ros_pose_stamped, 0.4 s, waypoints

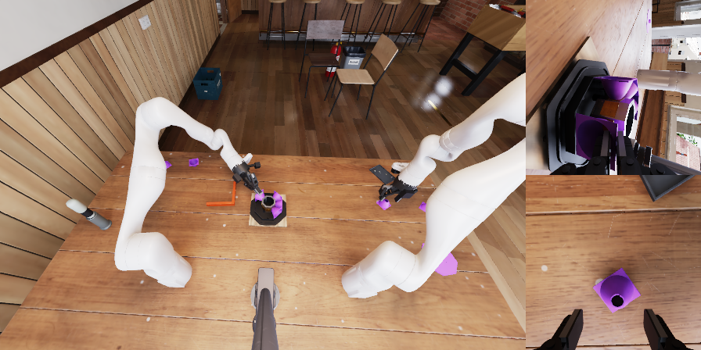R 402 -548 68, 0 0 -100, -3 -100 0, 61. L 404 52 80, -65 -66 -38, -24 -31 92, 6. Camera -85 4 819, 62 3 -79, 5 -100 0
right_pose: {position: {x: 0.4021, y: -0.5483, z: 0.0682}, orientation: {x: 1.000, y: -0.014, z: -0.001, w: 0.000}}
right_gripper: {position: 0.0615}
left_pose: {position: {x: 0.4043, y: 0.0523, z: 0.0800}, orientation: {x: 0.777, y: -0.298, z: -0.223, w: 0.508}}
left_gripper: {position: 0.0056}

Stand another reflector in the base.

right_pose: {position: {x: 0.4054, y: -0.5512, z: 0.0583}, orientation: {x: 0.991, y: 0.135, z: 0.000, w: 0.000}}
right_gripper: {position: 0.0592}
left_pose: {position: {x: 0.4031, y: 0.0507, z: 0.0791}, orientation: {x: 0.777, y: -0.298, z: -0.223, w: 0.508}}
left_gripper: {position: 0.0000}
